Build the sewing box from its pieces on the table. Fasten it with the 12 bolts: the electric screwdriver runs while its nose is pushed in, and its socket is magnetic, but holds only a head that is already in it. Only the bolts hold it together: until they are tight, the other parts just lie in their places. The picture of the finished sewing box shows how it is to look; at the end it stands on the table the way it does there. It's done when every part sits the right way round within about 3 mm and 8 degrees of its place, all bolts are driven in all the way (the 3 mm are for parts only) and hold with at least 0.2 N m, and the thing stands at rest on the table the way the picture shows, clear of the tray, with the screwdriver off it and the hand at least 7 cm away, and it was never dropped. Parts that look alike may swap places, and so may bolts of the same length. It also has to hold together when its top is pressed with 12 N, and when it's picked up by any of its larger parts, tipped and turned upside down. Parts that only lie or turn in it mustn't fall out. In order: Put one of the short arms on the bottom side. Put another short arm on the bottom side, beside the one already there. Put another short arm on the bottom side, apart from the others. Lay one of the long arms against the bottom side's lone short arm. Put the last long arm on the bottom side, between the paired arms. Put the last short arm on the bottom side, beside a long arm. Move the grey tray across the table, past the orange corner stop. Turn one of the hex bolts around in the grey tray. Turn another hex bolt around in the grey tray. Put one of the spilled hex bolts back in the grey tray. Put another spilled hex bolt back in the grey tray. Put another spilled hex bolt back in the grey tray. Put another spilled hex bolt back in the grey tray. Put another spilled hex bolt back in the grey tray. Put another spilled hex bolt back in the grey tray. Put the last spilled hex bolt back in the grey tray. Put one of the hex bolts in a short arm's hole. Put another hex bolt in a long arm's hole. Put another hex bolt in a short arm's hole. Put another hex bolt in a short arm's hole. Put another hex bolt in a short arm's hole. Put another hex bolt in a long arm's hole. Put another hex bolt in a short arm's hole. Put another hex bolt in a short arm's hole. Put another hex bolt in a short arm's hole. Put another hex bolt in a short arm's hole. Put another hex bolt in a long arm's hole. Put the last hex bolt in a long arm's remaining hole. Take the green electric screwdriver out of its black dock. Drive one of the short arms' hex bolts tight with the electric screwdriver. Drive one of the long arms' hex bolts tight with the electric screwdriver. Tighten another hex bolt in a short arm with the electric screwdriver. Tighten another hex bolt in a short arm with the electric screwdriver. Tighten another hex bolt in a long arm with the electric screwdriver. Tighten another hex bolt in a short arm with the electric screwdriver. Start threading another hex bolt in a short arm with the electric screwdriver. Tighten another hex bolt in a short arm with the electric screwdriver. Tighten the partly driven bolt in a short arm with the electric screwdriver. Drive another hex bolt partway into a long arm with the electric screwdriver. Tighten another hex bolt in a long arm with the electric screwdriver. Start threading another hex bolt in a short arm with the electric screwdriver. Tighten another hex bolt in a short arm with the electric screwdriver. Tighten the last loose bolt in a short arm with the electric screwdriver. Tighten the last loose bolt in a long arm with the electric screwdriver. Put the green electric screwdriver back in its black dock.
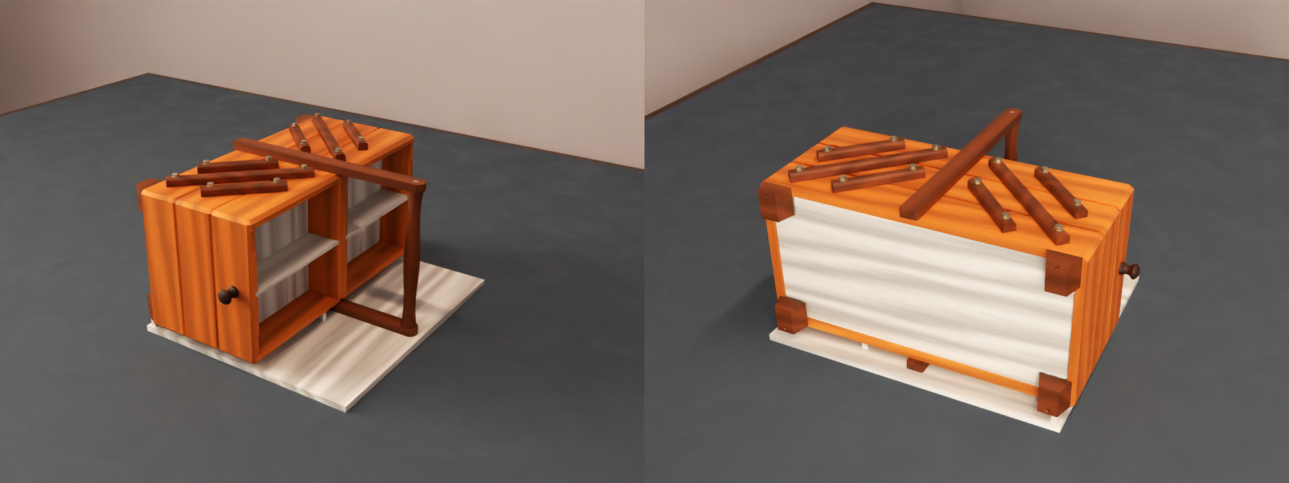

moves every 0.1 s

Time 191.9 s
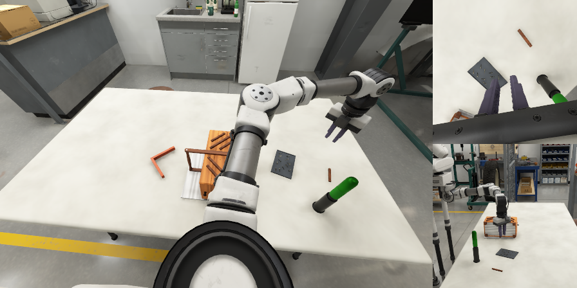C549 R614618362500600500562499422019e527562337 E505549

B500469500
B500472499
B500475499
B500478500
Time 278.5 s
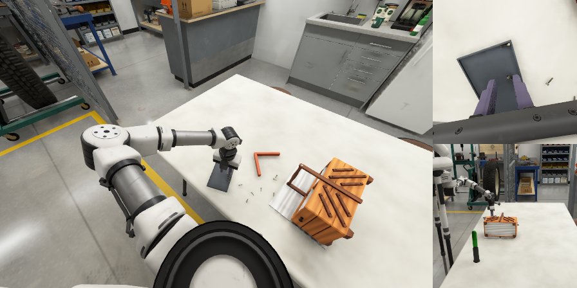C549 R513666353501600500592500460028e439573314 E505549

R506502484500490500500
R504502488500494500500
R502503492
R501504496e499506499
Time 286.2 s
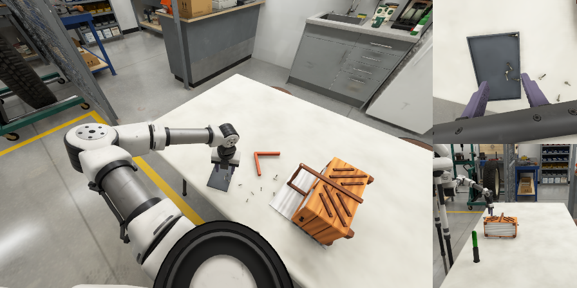C549 R511659349500600501599500485055e436569310 E505549

R503500495500481500500
R503501496500481500497
R503502496500481500500
R504502495500481500497
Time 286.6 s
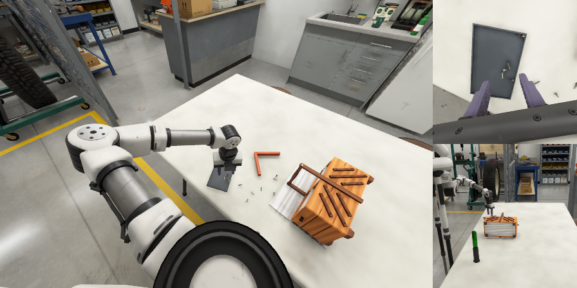C549 R513659348500600501599500512049e436570310 E505549

R504502494500481500500
R504503495500481500497
R503503496500481500500
R503504496500481500497
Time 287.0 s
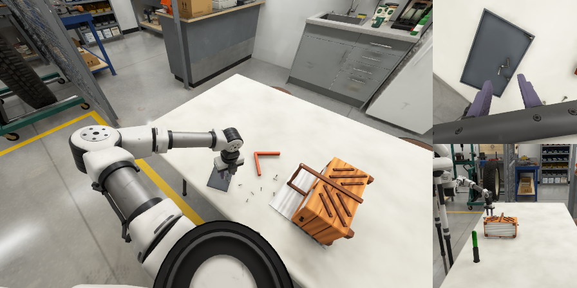C549 R514660346500600501592500539043e436572311 E505549

R503504496500481500500
R503504497500481500497
R502504497500481500500
R502505497500481500497
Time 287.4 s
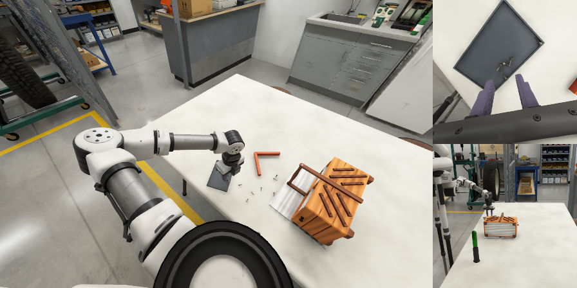C549 R515661344500600501580500560037e436574311 E505549

R502505497500482500500
R502505498500485499497
R501504499500488500500
R501504499500490500497
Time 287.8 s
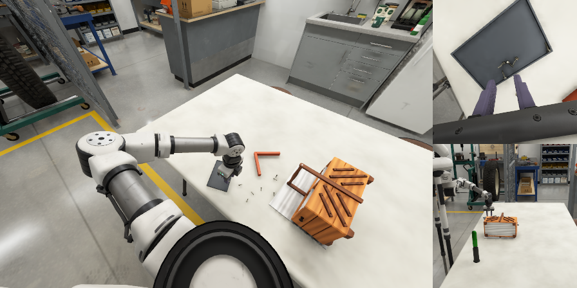C549 R516664343500600501562499578031e436576311 E505549

R500506499500494500500
R500508499500497500497
R499508500
R500507500500500500497
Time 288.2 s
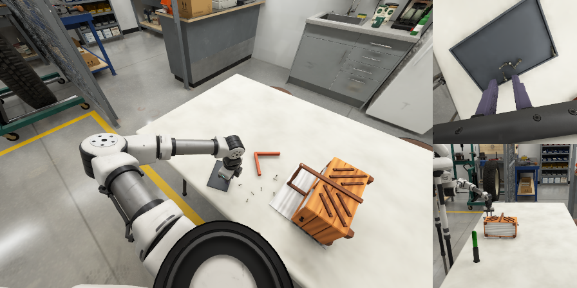C549 R516666343500600501557500582025e436578311 E505549

R500506501
R500505500500500500497
hold
R500501500500500500497
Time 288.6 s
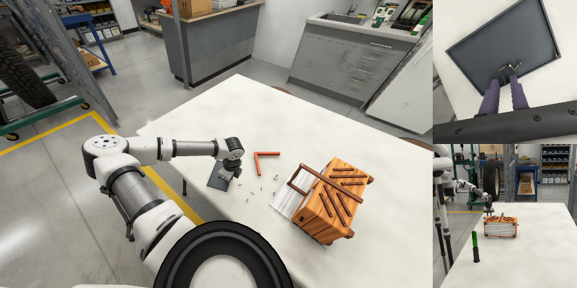C549 R516668343500600501557500582019e437580312 E505549

hold
R500501500500500500497
hold
R500501500500500500497
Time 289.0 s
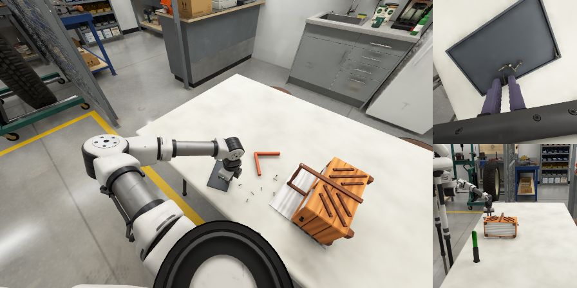C549 R516668343500600501557500582013e437580312 E505549

hold
R500501500500500500497
hold
R500501500500500500497
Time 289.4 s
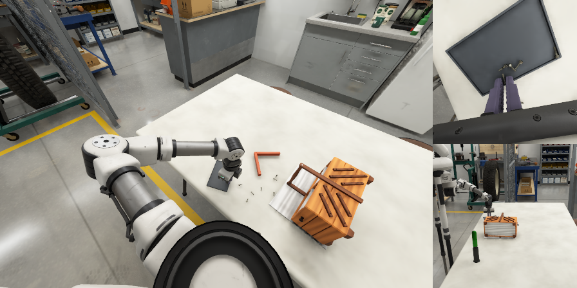C549 R516668343500600501557500582006e437580312 E505549

hold
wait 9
R500499500
R500496500
R499493500500501500500
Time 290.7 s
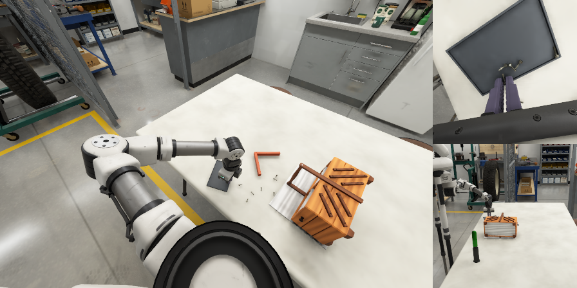C549 R516668343500600500557500582006e437579311 E505549

R499492500500503500500
R499492500500507500500
R498494500500511500500
R498497500500515500500
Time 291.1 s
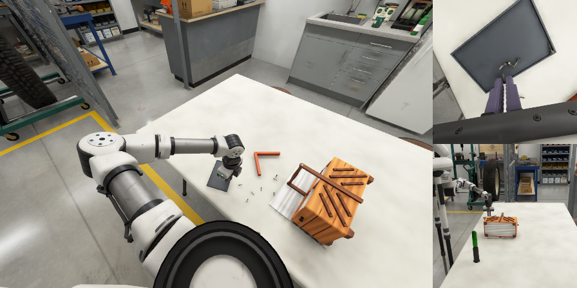C549 R515665343500600501565500576006e436577311 E505549

R497499500500517500500
R497499499500519500500
R497499499500519500500
R497499500500519500500
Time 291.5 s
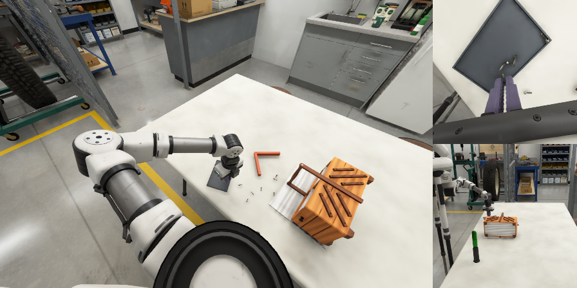C549 R514664343500600501580500560006e436574310 E505549

R497499500500519500500
R497499500500519500500
R497499500500519500500
R497499500500519500500
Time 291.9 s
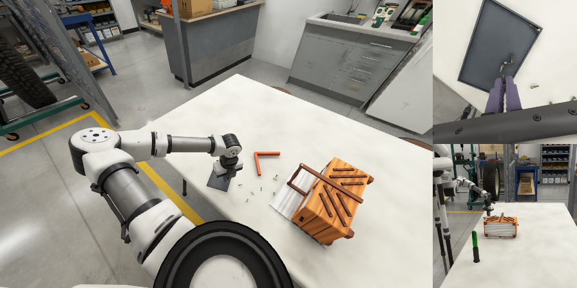C549 R513664343500600501595500533006e435572310 E505549

R498499500500519500500
R498499500500519500500
R497500500500519500500
R496500500500519500500
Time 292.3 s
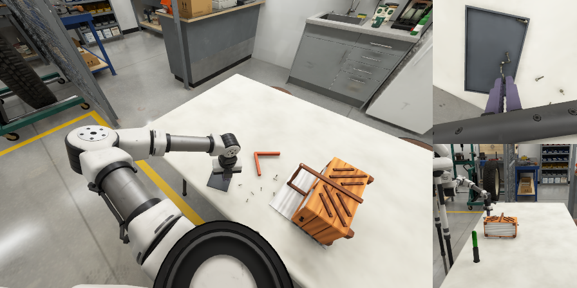C549 R512663343500600501600500509006e435570309 E505549

R497500500500519500500
R497500500500519500500
R497500499500519500500
R497500499500519500500
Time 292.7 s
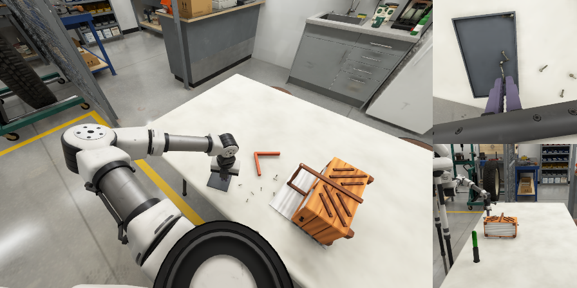C549 R510664343500600501598500478006e435568309 E505549

R497500500500519500500
R497500500500519500500
R497500500500519500500
R497500500499519500500
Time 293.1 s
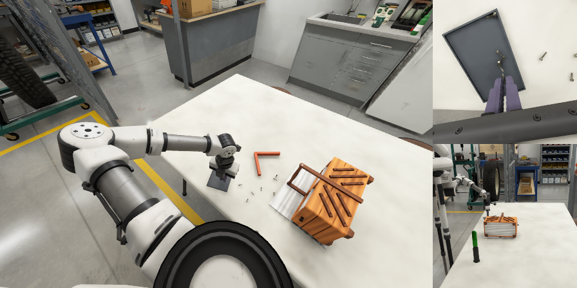C549 R509664342501600501588500452006e434567308 E505549

R497500500499519500500
R497500500500519500500
R496500499500519500500
R496500499500519500500
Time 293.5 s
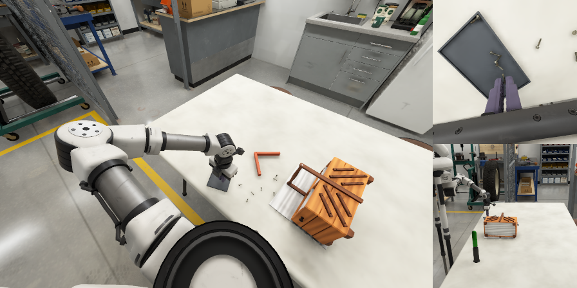C549 R508664342501600500571499430006e434565308 E505549

R497500500500519500500
R498500500500520500500
R497500500500520500500
R497500500500519500500
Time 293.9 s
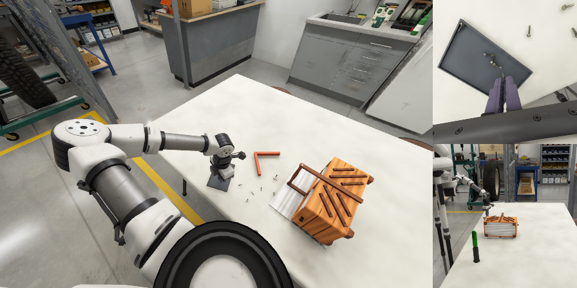C549 R507664342500600500549499413006e434564307 E505549

R497500500500519500500
R497500500500519500500
R497500500500519500500
R497500500500519500500
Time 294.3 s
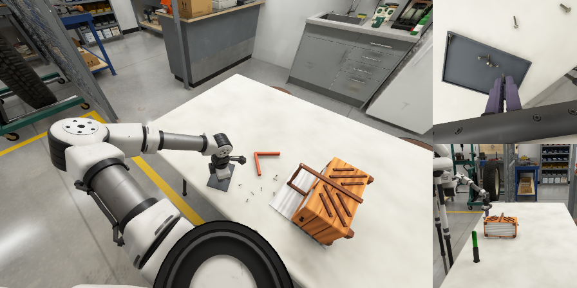C549 R505664342501600500523499403006e434562307 E505549

R497501500500519500500
R497501500500519500500
R497501500500519500500
R497501500500519500500e498501497
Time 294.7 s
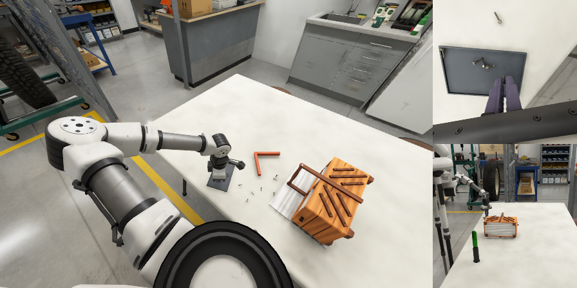C549 R504664342500600499496499400006e434561306 E505549

R497501500500519500500
R497500499500519500500
R497500500500519500500
R497501499500519500500
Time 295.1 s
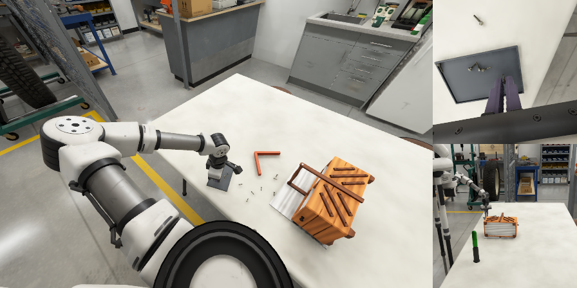C549 R503663342500600499469500405006e433560305 E505549

R497501500500518500500
R497501500500517500500
R498502500500515500500
R498502500500512500500
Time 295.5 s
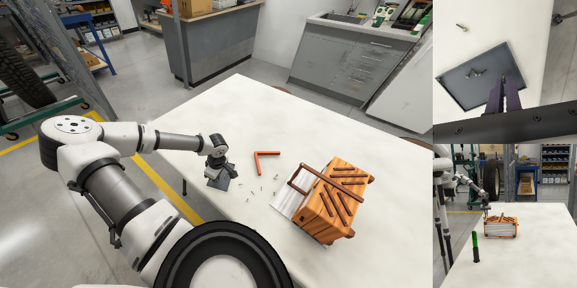C549 R502664342500600499446500416006e433560305 E505549

R498503500500509500500
R497504500500506500500
R499506499
R500507500
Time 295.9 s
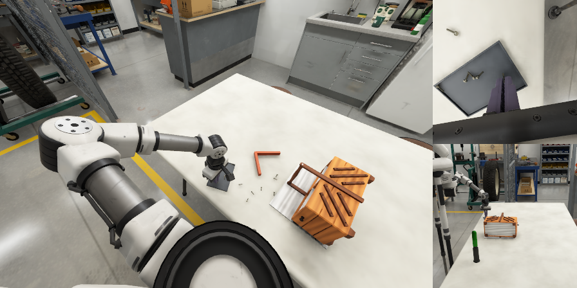C549 R501665342500600499439500421000e433560305 E505549

R500506500
R500505500500500500512
hold
hold
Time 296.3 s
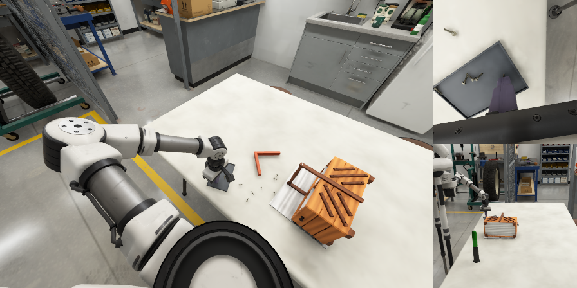C549 R501667342500600500439500421000e433561306 E505549

hold
hold
hold
hold
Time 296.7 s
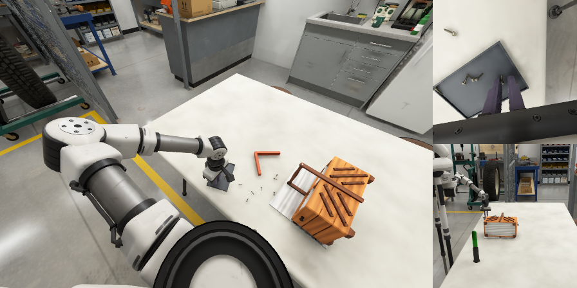C549 R501667342500600500439500421012e433561305 E505549

hold
hold
hold
hold
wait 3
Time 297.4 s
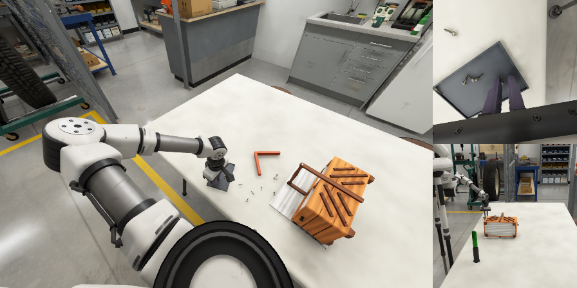C549 R501667342500600500439500421012e433561305 E505549

hold
hold
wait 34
R499500499
R499497500499500500504
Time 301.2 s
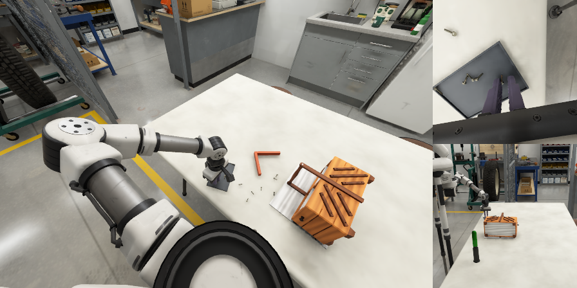C549 R501667342500600500439500421012e433561305 E505549

R500492501
R501488501
R504487504500498500500
R509487510500497500497
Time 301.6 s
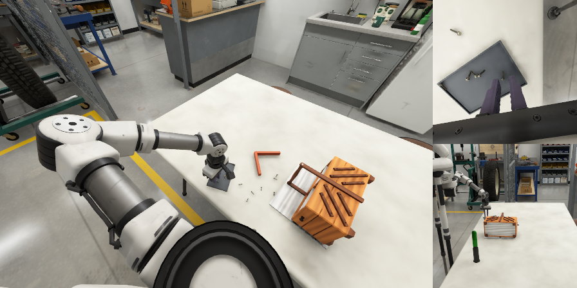C549 R501663342500600499439499421016e433559305 E505549

R517489518500495500500
R522492523500493500500
R527496526500491500500
R529499528500490500500
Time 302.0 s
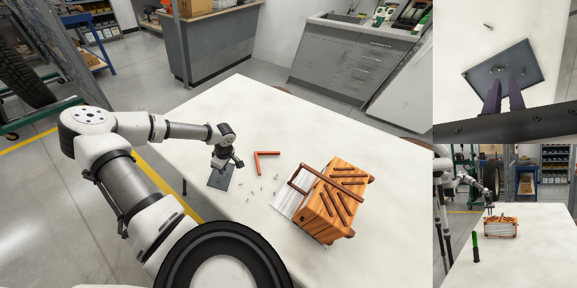C549 R510659351500600499447499415013e440559312 E505549

R527502527500491500500
R524505525501492500500
R520508520501494500500
R516511516500495500500
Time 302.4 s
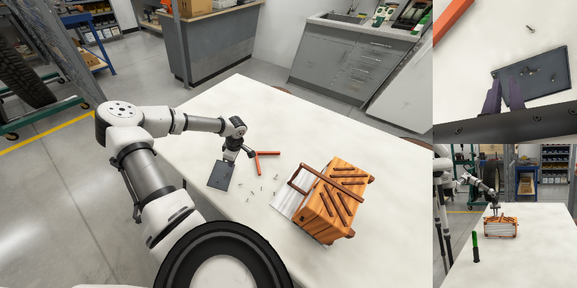C549 R520661361500600499457499410013e449563322 E505549

R510511511500497500500
R504510506
R501509502
R500508500
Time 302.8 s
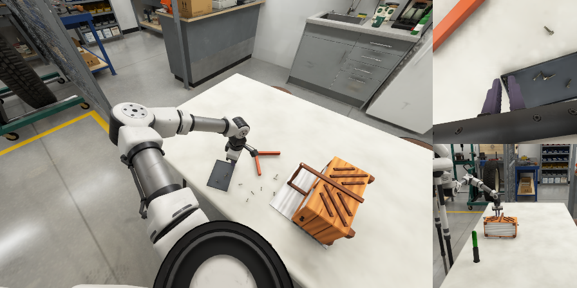C549 R523665365500600499460499408013e452567325 E505549

R501507500
R500506500
R500504500
hold
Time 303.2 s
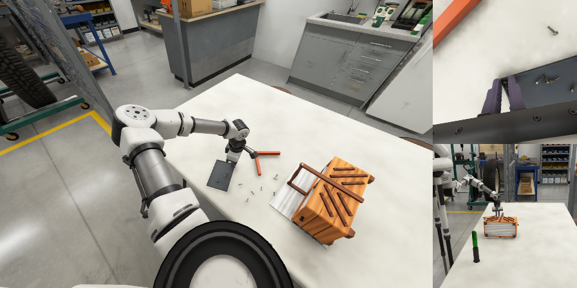C549 R523667364500600499460499409013e452568325 E505549

R500501500500500500497
hold
hold
hold
R499501500500500500497
